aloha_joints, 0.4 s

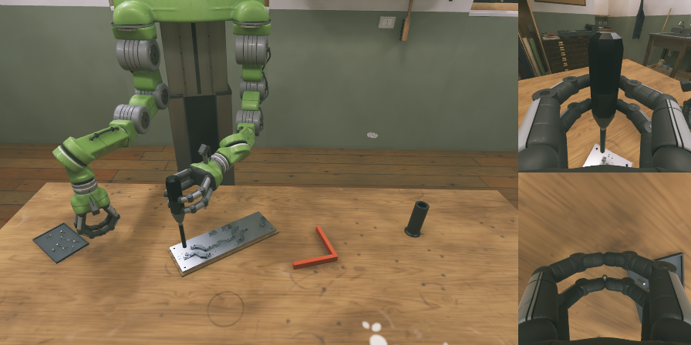R joints 21 -15 85 33 46 -123 87, 508 -349 44, 9 3 -100, 41 -91 1, 0, tips 18 -6 130, 18 5 129, -18 7 130, -18 -7 130. L joints -19 -17 63 61 59 -41 54, 637 -112 221, 70 -70 -12, -71 -71 -1, 27, tips 18 21 146, 18 -22 146, -18 -22 146, -18 21 146. Torso joints 622. Base. Camera 1292 -64 717, -81 20 -55, 23 97 1
[-0.336, -0.291, 1.097, 1.067, 1.036, -0.707, 0.934, 0.21, 0.018, 0.021, 0.146, 0.018, -0.022, 0.146, -0.018, -0.022, 0.146, -0.018, 0.021, 0.146, 0.374, -0.258, 1.484, 0.572, 0.801, -2.139, 1.526, 0.00, 0.018, -0.006, 0.130, 0.018, 0.005, 0.129, -0.018, 0.007, 0.130, -0.018, -0.007, 0.130, 0.622, 0.000, 0.000, 0.000]

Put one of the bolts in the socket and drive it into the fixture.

[-0.335, -0.294, 1.104, 1.068, 1.031, -0.712, 0.943, 0.10, 0.018, -0.009, 0.132, 0.019, 0.022, 0.120, -0.017, 0.021, 0.121, -0.017, -0.021, 0.122, 0.287, -0.277, 1.470, 0.602, 0.836, -2.154, 1.367, 0.00, 0.018, -0.002, 0.127, 0.018, -0.002, 0.125, -0.018, -0.002, 0.125, -0.018, 0.002, 0.125, 0.620, 0.000, 0.000, 0.000]
